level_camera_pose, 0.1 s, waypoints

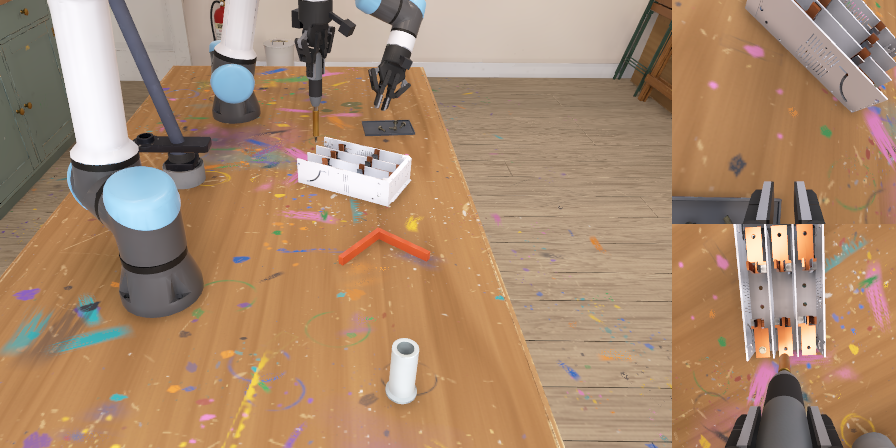R -46 400 1234, -1 100 2, -51 1 -86, 32. L 132 568 1449, -30 81 -51, -90 -42 -14, 14. Camera 1437, 0 56 83, 100 0 0
R488600558499600502449501414032 L533642612470581449410458486014

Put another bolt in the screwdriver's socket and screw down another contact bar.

R488601558499600502449501414022 L537643618486596477422475443014
